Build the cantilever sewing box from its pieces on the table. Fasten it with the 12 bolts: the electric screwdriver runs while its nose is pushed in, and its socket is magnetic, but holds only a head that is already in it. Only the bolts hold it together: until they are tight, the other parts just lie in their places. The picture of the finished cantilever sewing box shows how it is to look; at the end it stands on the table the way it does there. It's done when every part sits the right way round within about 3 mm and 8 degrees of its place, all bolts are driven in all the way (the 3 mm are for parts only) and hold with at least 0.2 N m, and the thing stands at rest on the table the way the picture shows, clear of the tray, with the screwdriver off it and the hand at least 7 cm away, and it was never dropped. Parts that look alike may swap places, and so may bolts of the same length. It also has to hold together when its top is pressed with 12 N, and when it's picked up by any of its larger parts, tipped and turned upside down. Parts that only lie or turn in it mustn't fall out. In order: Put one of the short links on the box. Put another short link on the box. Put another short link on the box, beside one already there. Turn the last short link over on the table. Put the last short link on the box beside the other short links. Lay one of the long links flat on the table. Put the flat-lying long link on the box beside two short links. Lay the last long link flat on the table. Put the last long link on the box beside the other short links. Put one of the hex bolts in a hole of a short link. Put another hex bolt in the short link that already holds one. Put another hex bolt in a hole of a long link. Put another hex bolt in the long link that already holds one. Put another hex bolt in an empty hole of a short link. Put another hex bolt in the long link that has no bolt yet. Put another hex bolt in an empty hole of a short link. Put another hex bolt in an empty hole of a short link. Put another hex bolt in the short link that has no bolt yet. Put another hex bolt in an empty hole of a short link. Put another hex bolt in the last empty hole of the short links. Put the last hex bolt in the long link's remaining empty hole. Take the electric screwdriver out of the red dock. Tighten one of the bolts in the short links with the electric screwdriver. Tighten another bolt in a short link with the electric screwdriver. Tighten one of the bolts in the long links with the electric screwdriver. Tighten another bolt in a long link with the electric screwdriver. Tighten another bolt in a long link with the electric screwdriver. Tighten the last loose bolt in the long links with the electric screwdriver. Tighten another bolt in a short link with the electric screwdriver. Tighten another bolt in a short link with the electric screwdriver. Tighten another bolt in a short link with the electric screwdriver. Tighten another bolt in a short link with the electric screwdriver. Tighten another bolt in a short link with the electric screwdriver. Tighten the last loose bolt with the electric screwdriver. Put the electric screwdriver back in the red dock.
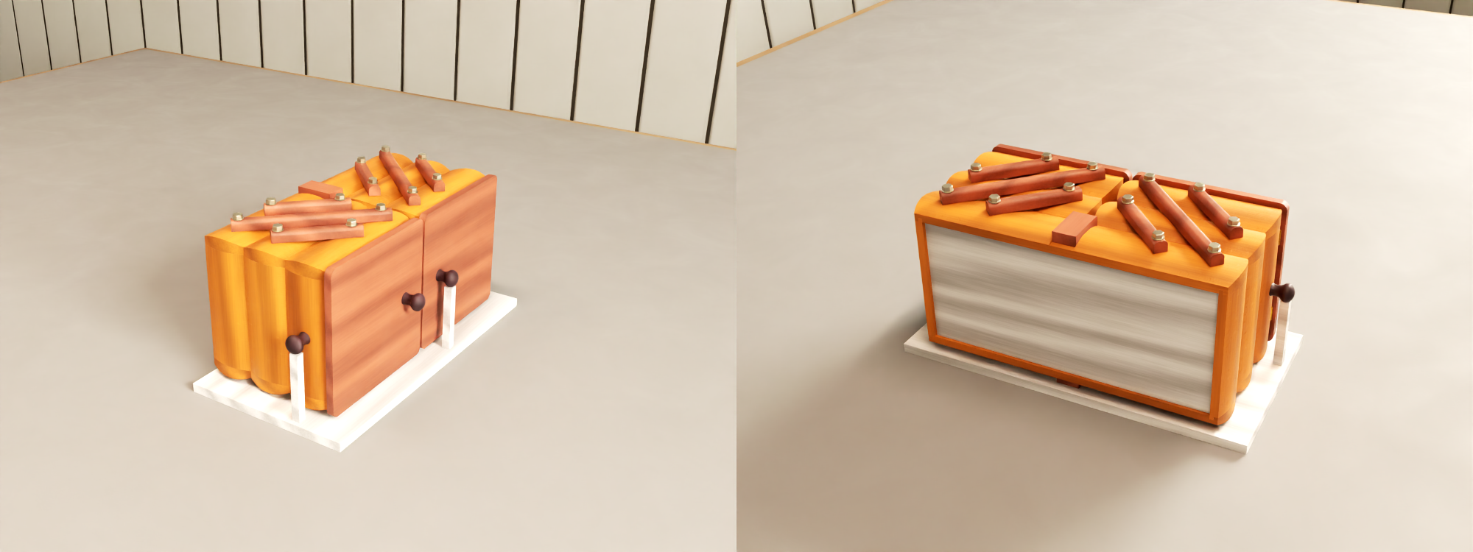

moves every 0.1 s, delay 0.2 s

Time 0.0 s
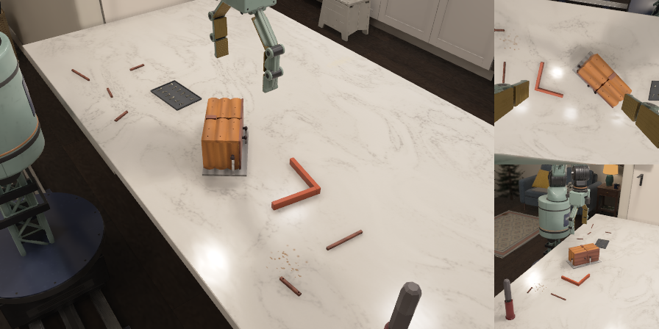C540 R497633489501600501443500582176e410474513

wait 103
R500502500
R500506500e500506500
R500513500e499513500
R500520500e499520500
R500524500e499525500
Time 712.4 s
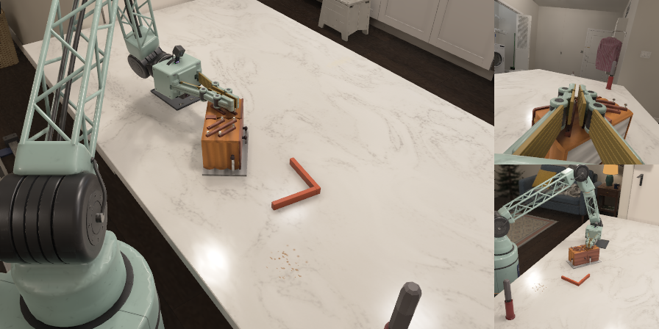C540 R486672519575501434434499425006e424563527

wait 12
R500500500501500501500
R500500500502500502500
hold
hold
hold
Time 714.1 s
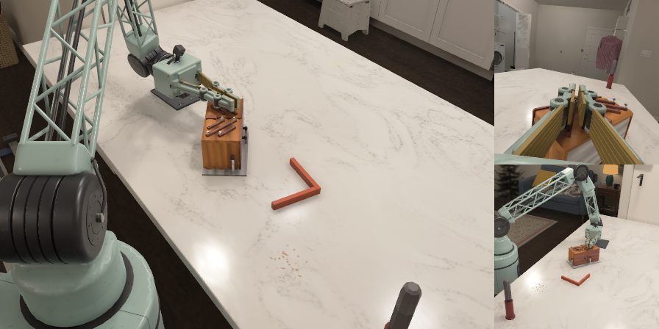C540 R486672519575503434434499425006e424562526

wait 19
R500501500
R500502500
R500502500
R500502500
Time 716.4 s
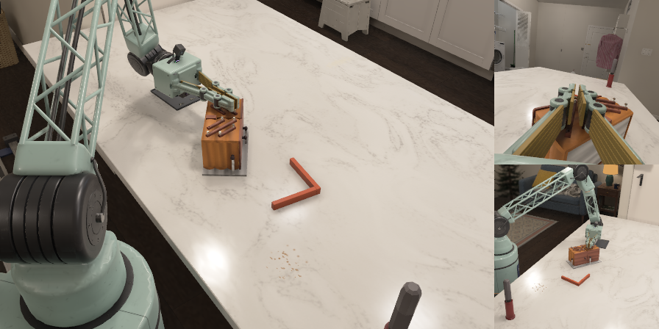C540 R486673519575504434434499425006e424562526

R500502500
hold
hold
R501501499
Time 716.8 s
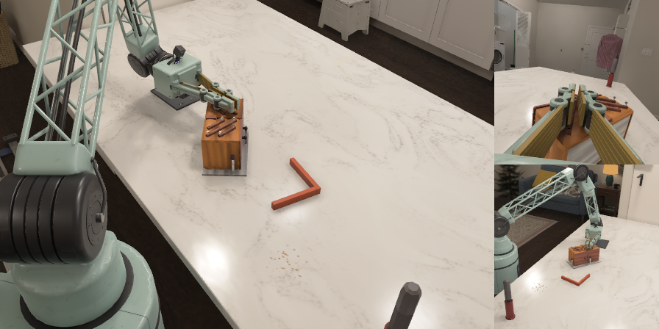C540 R486673519575504434434499425006e424563526

hold
hold
hold
hold
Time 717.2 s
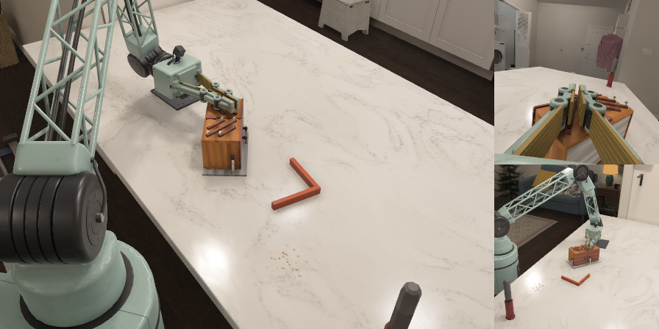C540 R486673519575504434434499425006e424563526

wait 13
R500500500
R500498500
R500497500
R500497500
R500498500
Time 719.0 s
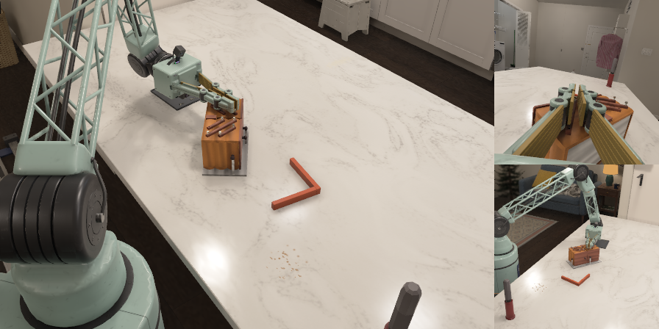C540 R486673519575504434434499425006e424562526

R500498500
hold
hold
hold
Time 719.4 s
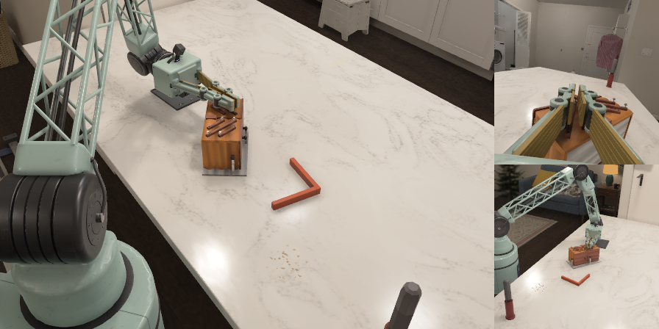C540 R486672519575504434434499425006e424561526

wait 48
R500500500501500501500
R500500500502500502500
R500500500502500502500
hold
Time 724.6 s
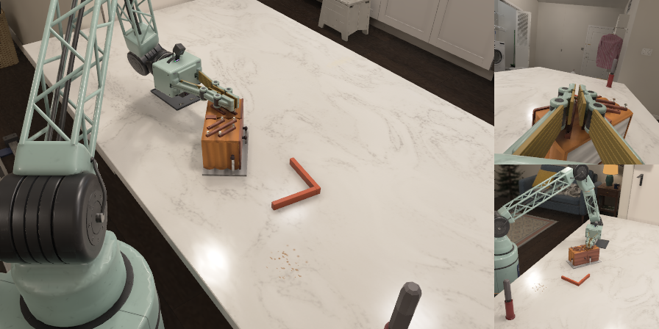C540 R486672519575504434434499425006e424561525

hold
hold
hold
hold
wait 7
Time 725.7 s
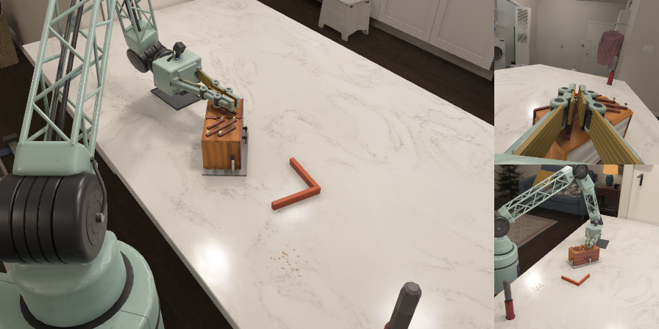C540 R486672519575507434434499425006e424559525

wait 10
R500501500
hold
R500502500
R500502500
R500502500
R500502500
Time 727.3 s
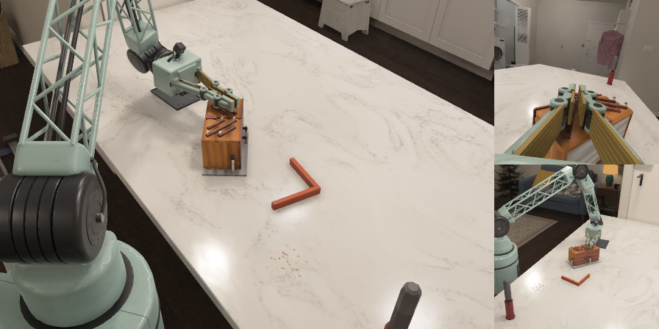C540 R486673519575507434434499425006e424560525

R500502500
hold
hold
hold
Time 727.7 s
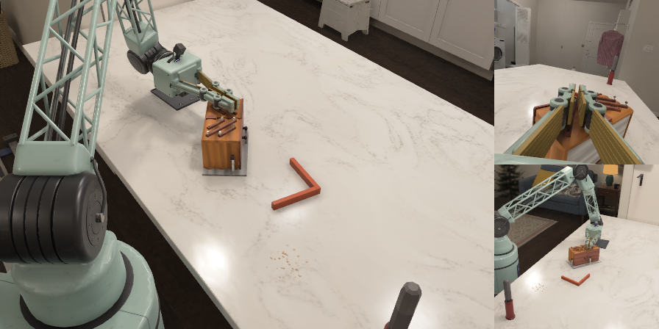C540 R486673519575507434434499425006e424560525

hold
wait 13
R500502500500500500508
hold
hold
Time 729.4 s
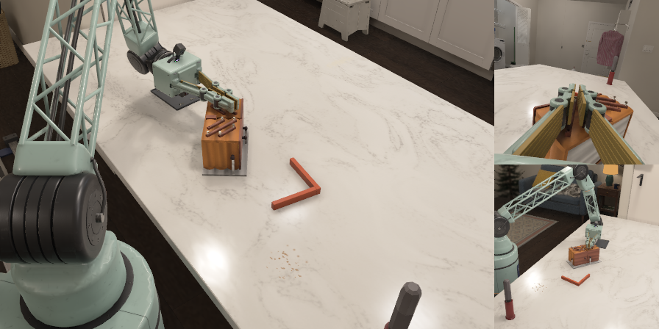C540 R486673519575506434434499425006e424561525

hold
hold
hold
hold
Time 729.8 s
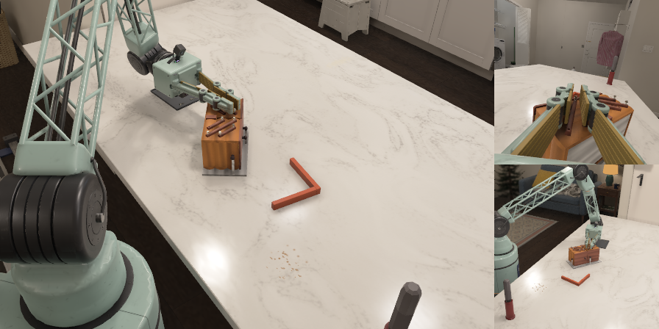C540 R486674519575506434434499425015e424561525

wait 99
R500499500
hold
R500498500
R500498500
R500496500
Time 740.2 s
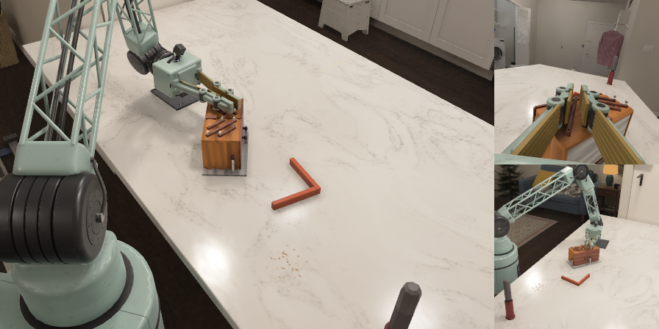C540 R486673519575507434434499425015e424561525

R500494500
R498490502500498502500
R496488507500496504500
R492486512500494507500
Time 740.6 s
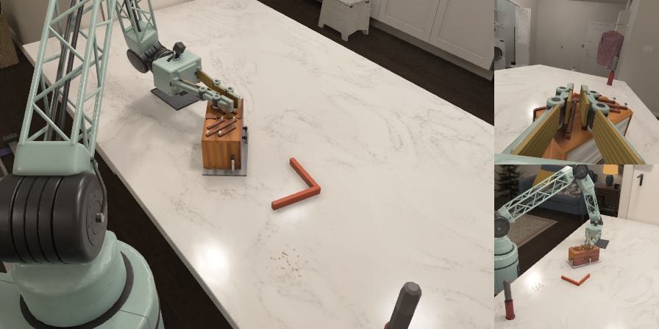C540 R486672519575507434434499425015e424559525

R490487517500491511503
R486486523500488514503
R484488528500485517503
R481493531500483519495
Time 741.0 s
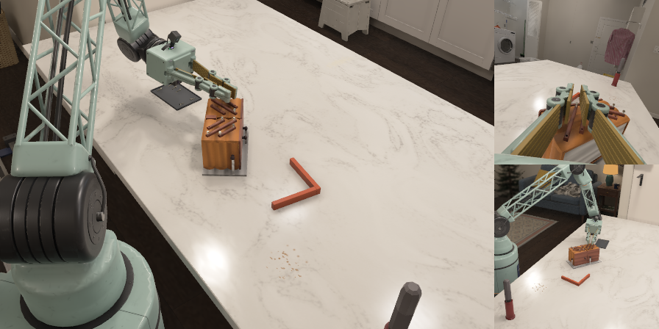C540 R482665525580516443444491418017e417546516

R480496531500482520494
R480500533500482521500
R481503533501482521500
R481506533501482522500
